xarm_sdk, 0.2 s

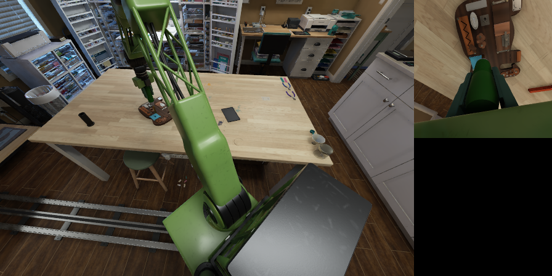R 851 -81 165, 3 0 -100, 19 -98 1, 37. Base. Camera -3 146 710, 48 -41 -78, -65 -76 0
arm.set_servo_cartesian([851.5, -81.5, 165.3, 179.6, -1.6, 10.8])
arm.set_gripper_position(301)
base.move(0.0, 0.0, 0.0)

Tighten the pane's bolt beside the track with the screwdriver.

arm.set_servo_cartesian([852.0, -81.8, 159.2, 179.4, -1.6, 10.7])
arm.set_gripper_position(234)
base.move(0.1, 0.1, 0.0)
